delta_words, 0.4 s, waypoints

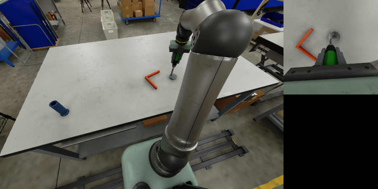R 213 402 569, 0 100 1, 99 0 -11, 27. Base. Camera 550, 0 80 60, 100 0 0

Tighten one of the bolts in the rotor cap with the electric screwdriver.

R down 4 close 27
